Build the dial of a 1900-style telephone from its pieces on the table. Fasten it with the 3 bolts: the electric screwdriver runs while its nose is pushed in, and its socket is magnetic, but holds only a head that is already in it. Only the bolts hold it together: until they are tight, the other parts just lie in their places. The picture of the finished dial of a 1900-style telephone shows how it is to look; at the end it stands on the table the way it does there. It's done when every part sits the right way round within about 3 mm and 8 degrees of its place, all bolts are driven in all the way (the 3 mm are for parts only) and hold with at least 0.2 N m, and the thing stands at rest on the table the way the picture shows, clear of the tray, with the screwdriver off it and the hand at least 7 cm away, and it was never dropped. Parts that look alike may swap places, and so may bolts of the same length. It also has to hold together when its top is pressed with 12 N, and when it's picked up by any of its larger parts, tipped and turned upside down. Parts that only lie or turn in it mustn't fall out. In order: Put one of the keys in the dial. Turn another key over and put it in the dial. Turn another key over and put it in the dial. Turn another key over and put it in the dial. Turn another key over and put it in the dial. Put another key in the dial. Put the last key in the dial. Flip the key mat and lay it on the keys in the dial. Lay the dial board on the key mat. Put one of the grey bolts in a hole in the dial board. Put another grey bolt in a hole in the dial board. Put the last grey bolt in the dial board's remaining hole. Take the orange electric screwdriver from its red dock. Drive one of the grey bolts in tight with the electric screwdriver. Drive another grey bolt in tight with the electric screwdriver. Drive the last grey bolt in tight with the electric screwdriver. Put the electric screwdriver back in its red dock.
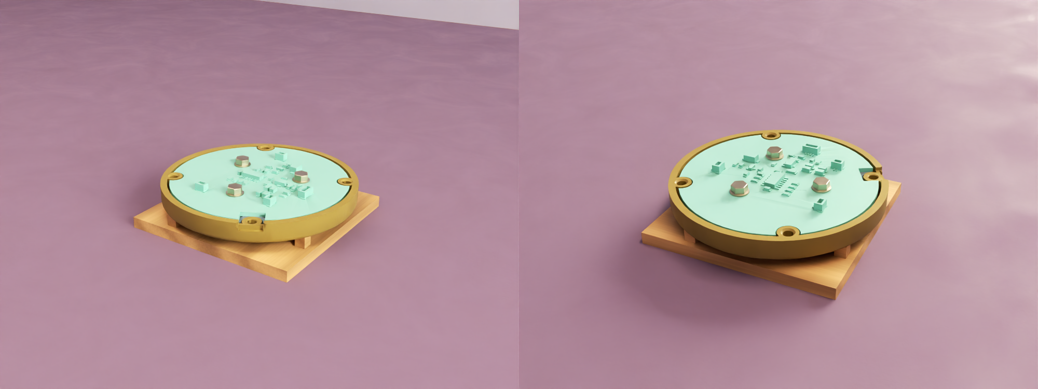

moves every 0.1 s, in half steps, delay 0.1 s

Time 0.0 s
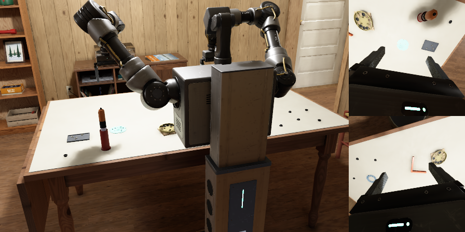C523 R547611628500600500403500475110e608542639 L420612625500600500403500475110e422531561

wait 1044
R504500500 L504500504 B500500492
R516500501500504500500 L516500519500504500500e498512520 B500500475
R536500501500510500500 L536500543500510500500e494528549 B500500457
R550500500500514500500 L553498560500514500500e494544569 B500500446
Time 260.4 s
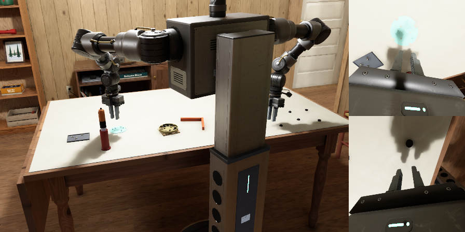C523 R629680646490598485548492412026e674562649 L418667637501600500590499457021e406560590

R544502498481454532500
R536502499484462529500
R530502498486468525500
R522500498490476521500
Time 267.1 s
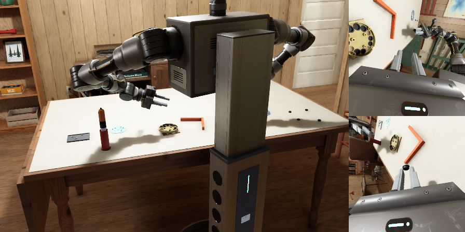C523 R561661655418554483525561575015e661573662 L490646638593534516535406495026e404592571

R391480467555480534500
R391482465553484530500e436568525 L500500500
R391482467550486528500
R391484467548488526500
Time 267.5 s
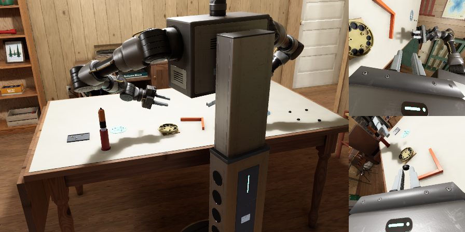C523 R536656648408538490501527596015e647589668 L490646638593533517534406496026e404593570

R391484469544490524500
R391486469544492522500e412572507
R399486470542494521500
R409488471538496517500
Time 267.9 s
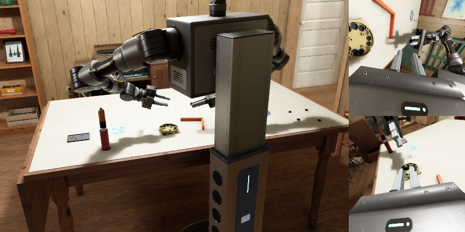C523 R515653642404526494493496600015e630603670 L490646638593533517534406496026e404593570

R424488476531496513500
R438492481525498512500
R455494486519498510500
R467496489515500507500
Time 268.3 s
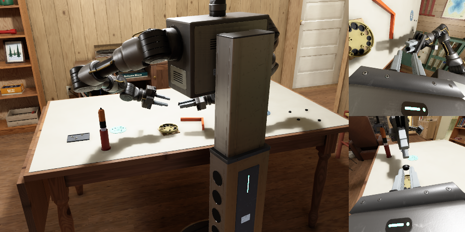C523 R502651639402519496492479597015e621610669 L490646638593533517534406496026e404593571

R483496493
R494498499
hold
hold
hold
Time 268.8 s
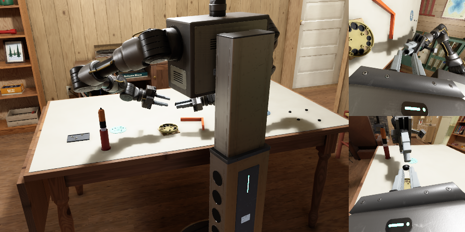C523 R499651638402517497492474596015e617613668 L490646638593533517534406496026e404593571

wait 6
L508502501
L520506502
L532510503
L537512505
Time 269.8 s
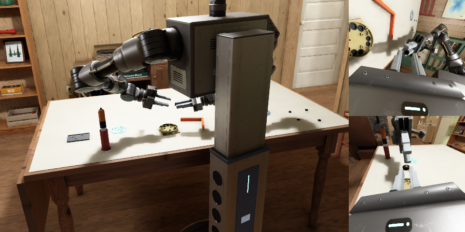C523 R499651638402517497492474596015e617613668 L491646638593533517534406496026e404594571

L531510505
L523506506
L512504503
hold
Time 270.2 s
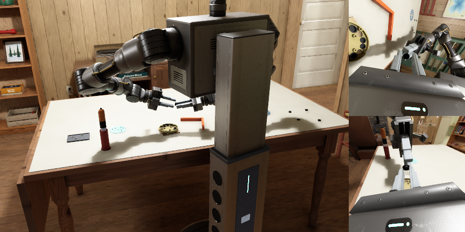C523 R499651638402517497492474596015e617613668 L498648639593533517534406496026e407596574

hold
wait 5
L502500500502500500493
hold
L500500500500500500500
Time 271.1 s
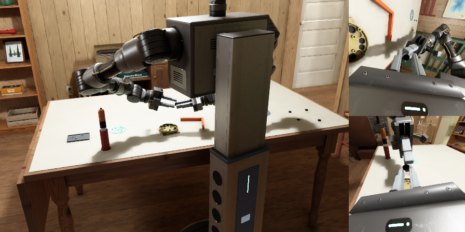C523 R499651638402517497492474596015e617613668 L498649639593533517534406495026e408597574

L500500500500500500493
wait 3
L500500500500500500493
L500500500500500500504
hold
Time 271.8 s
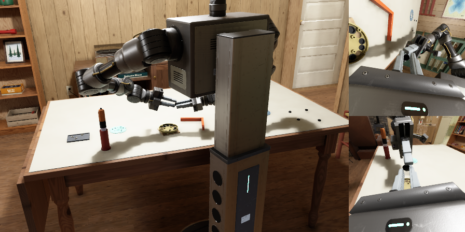C523 R499651638402518497492474596015e617613668 L498649639593533517534406495017e408597574

hold
hold
hold
hold
hold
hold
hold
hold
R500500498500500500511
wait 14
R502498500 L498500500498500502500
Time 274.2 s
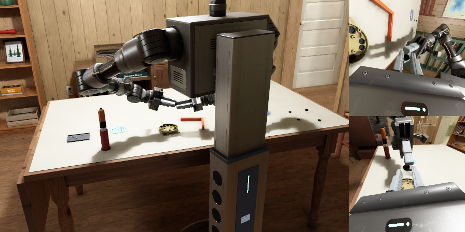C523 R499651637402518497492474596026e617613668 L498649639593533517534406495017e408597574

R516496501e510490505 L492502497495498506500
R532494503 L484506495491496513500
R553496510497500490500 L483522493480492524500
R568498520494500476500 L487536493471488537500
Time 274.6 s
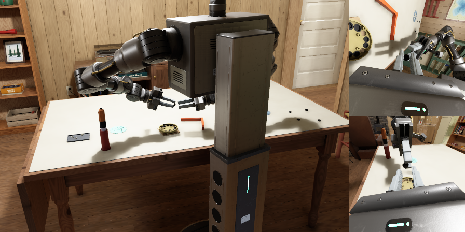C523 R503650638402518497492474596026e619612668 L496650638591539517539408500017e407595574

R571502534490502457500 L493550491462482547500
R566508547487506441500 L495558490458478556500e517464557
R559512553486508433500 L495562490459474558500
R555514554486510431500e465372567 L493560491463472559500
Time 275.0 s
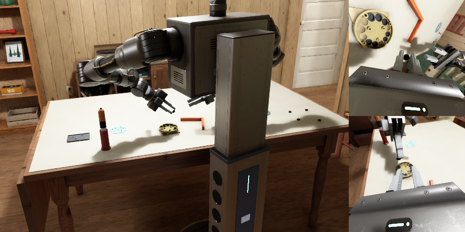C523 R517651645412547497488485598026e629597674 L495660637571569513564429528017e408590580

R553514556488512429500 L493560489467468561500
R555514558490514427500 L491556491471466561500
R557512557492516426500 L491552491475466556500
R557508559494518428500 L493546491480468552500
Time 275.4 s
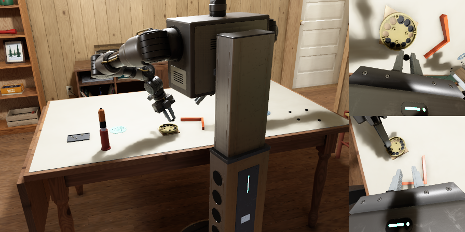C523 R527654655442581497492498600026e620572687 L493672635535593507576467556017e419586596

R553506556496518434500 L495538492486472545500
R548502550499516440500 L496532494491478537500
R542500541500514450500e416462503 L496524494494484527500
R533500531500512458500 L498518496496490518500
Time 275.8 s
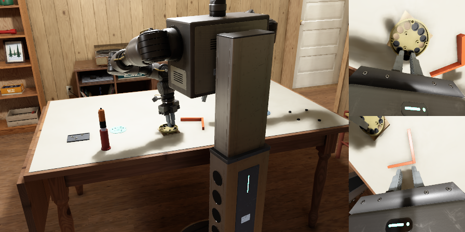C523 R538655665480598499504502600026e599554692 L492679633506600502570494571017e435587609

R524502522501508468500 L500510498
R515500517502506478500
R509500509501504488500 L500502498
L500500498500500500500
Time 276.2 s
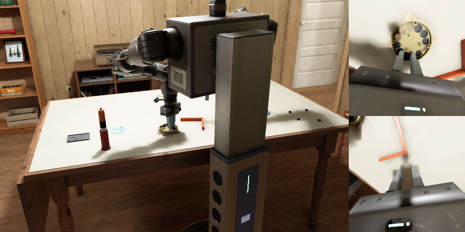C523 R542655670499600500510500600026e588550691 L492681633501600501568499574017e440588612

hold
hold
hold
hold
hold
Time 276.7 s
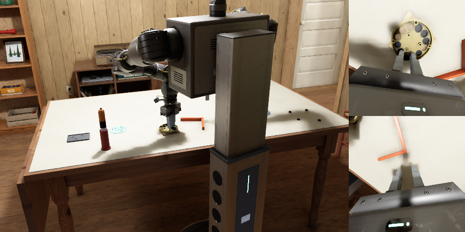C523 R543655670500600500510500599026e587550691 L492681633500600501568499574017e440588612

hold
hold
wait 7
L500504498
L498508498
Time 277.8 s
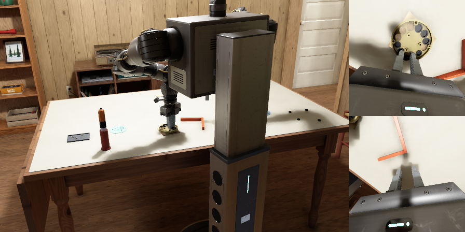C523 R543655670500600500510500599026e587550691 L492681633501600501568499574017e440588612

L498510498
L498510500500498502500
L500508500
L500506500
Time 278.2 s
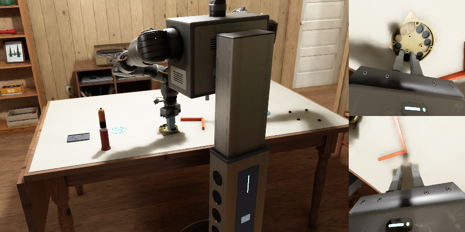C523 R543655670500600500510500599026e587550691 L492683633500600501567500574017e441589611

L500504500
L500504500
L502504500
hold
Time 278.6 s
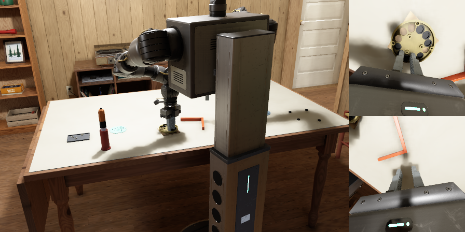C523 R543655670500600500510500599026e587550691 L492684633500600501567500574017e441590611

L502504500
hold
hold
hold
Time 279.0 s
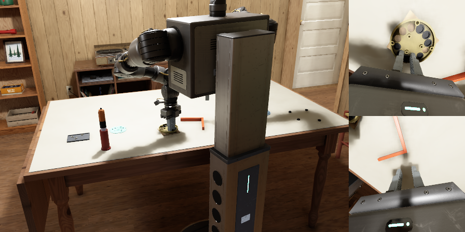C523 R543655670500600500510500599026e587550691 L492685633500600501567500574017e442590611

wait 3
L500500500498500500514
L500500500498500500504
hold
hold
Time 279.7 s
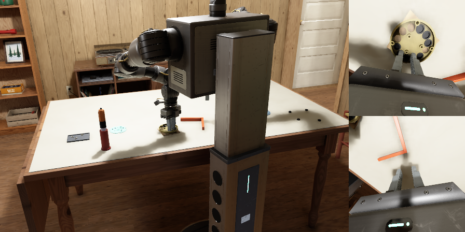C523 R543655670500600500510500599026e587550691 L492685633500600500567500574022e442590611

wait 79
L500498500
R514502497500508500500 L500486500
R532506495500516500500 L498470500e493474507
R554510494500530500500 L490452501e485448513
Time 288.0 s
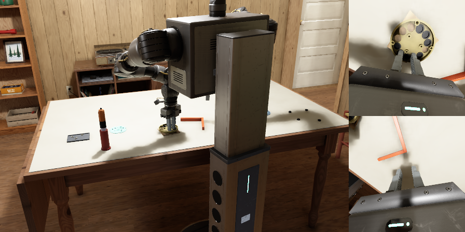C523 R544655670500600500513500599026e588550691 L492683633500600500567500574021e442590611

R572510492500540500500 L478444500e475434512
R592514490500552500500e598534498 L446454501
R603516489500558500500 L414472503e431460470
R609520485500562500500e621534482 L392486505
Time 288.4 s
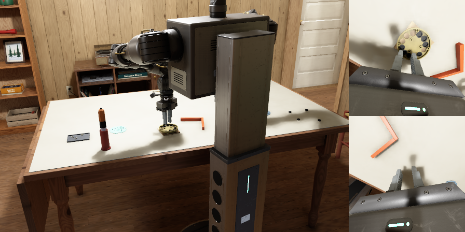C523 R559658668500600500542500591026e601554692 L485674633499600500567500574021e437579613

R607516485500564500500e624530472 L386488506
R609522483500564498500e631540461 L388494501
R607516487500562500500 L390488505
R611520487500562500500 L390490505e439484447
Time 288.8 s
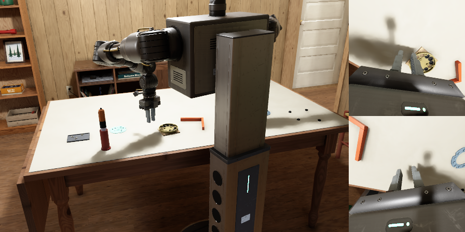C523 R581661665500600500576500565026e627561686 L462671635500600500567500574021e422574604

R611520485500562500500 L390490501
R609516485500562500500 L390486503
R609514487500562498500 L390486505
R611518487500564498500 L400492502
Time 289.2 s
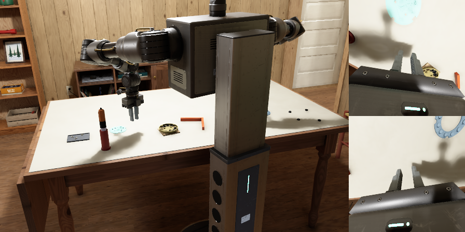C523 R603665662500600500596500526026e652563673 L441669636500600500567500574021e411570594

R611518487500562500500 L410492504
R611518487500562500500 L424494504
R609518487500562500500 L436494503
R609518487500562500500 L452496502
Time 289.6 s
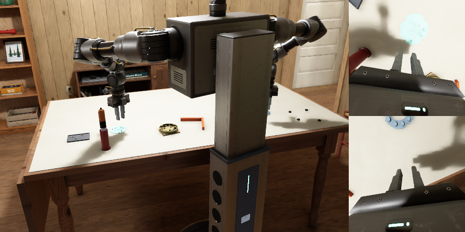C523 R628669659500600499597500478026e674560649 L422668636500600500567500574021e405567587

R607518489500562500500 L464498501
R599518488502556500500 L482498500
R589518487502550500500
R575520490500542500500 L500500500
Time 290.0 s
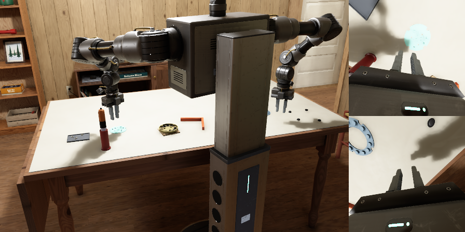C523 R646673657500600500584500445026e681557638 L417667636500600500567500574021e404567586

R558522495500534500500
R536524499500520500500e497496508
R516524501500510498500
R504516500
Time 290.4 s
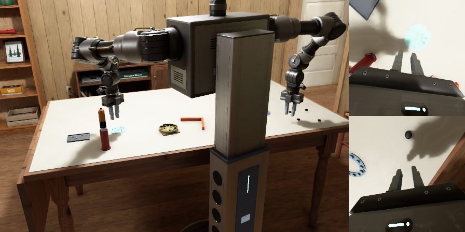C523 R656677656499600500571500429026e683555634 L417667636500600500567500574021e404566586

hold
R500500500
L500498500
hold
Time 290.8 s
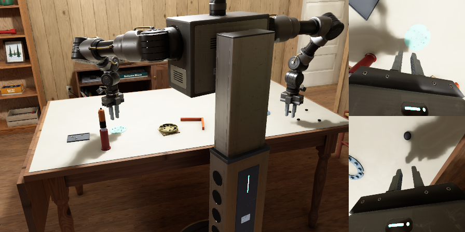C523 R656679656500600500570499429026e682556636 L417667636500600500567500574021e404566586

R500500500
hold
hold
hold
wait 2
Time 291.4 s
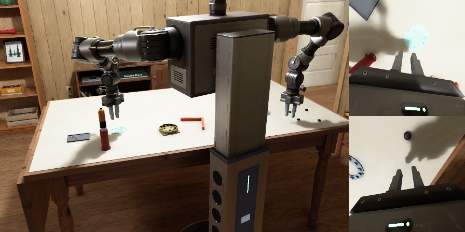C523 R656679656500600500570499429026e682556636 L417667636500600500567500574021e404566586

hold
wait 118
R504500504502508496500
R513502507501516490500
R523502512500530482500
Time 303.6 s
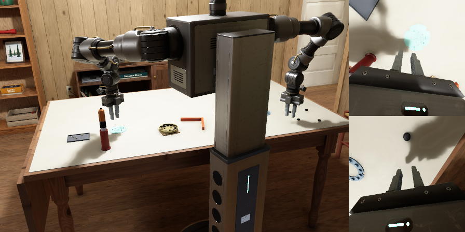C523 R657679656502600500568499427026e681556636 L417667636500600500567500574021e404566586

R534504517502540474500
R542504523507550467500
R546506522511556461500
R546504524515556461500
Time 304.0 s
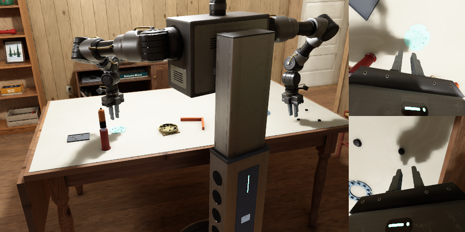C523 R664680660520598500543491410026e679558642 L417667637500600500567500574021e404566586

R542502525515552465500e466530549
R536502519515544469500
R529502516514536473500
R523500510512526479500
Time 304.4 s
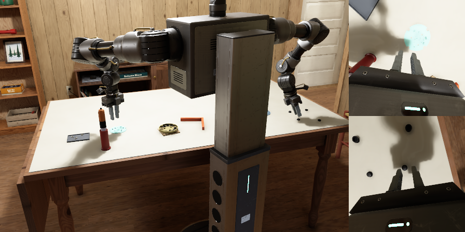C523 R672680664544590498506495400026e671564653 L417667637500600500567500574021e404567586

R517500509509518485500
R510500503505510492500
hold
hold
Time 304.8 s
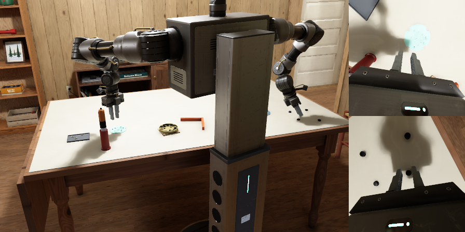C523 R675680666550587498497500400026e668566656 L417667637500600500567500574021e404567586

hold
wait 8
R498508500
R496516500
R496524500
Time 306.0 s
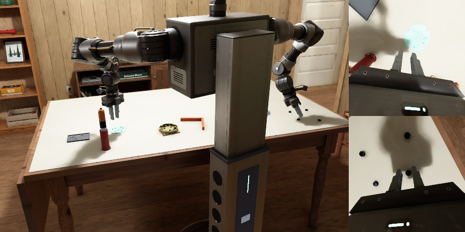C523 R674681665550587498497500400026e668566656 L417667636500600500567500574021e404567586

R498526500
R500522500
R504514500
hold
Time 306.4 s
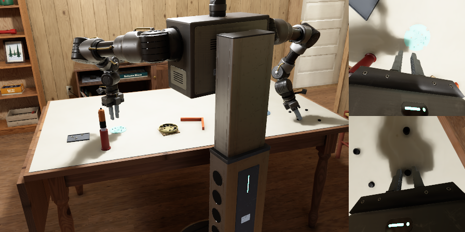C523 R674686666550587498497500400026e665569659 L417667637500600500567500574021e404567586

R502502498
hold
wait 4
R500498502500500500497
hold
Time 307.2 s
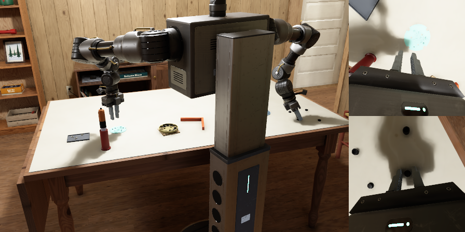C523 R675687665550587498497500400026e665570659 L417667636500600500567500574021e404567586

hold
R500500500500500500497
R500500498500500500497
hold
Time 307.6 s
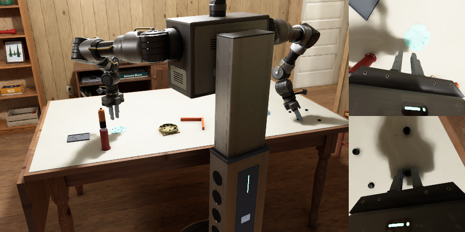C523 R675686666550587498497500400022e665570659 L417667637500600500567500574021e404567586

R500500500500500500497
hold
R498500500500500500497
hold
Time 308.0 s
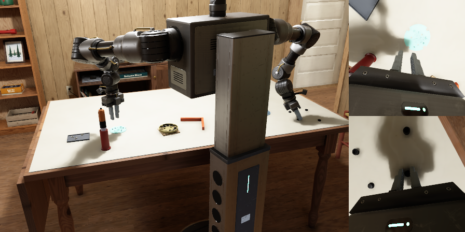C523 R675686666550587498497500400017e665570659 L417667636500600500567500574021e404567586

R500500500500500500497
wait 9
R500498500 L502500500500502498504
R500486500 L516498505501504494500
R498468500 L535494509503508488500
